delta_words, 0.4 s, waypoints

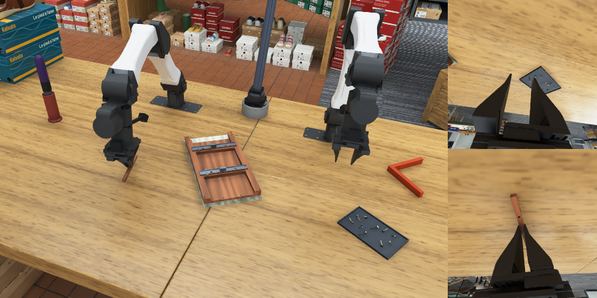R -251 688 860, -3 99 -17, 99 0 -12, 7. L 344 607 802, -5 97 -23, 96 -1 -26, 38. Camera 725, 2 59 81, 100 -3 0

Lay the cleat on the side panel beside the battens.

R right 66 up 44 near 16 tipnear 1 close 7 L right 0 tipaway 0
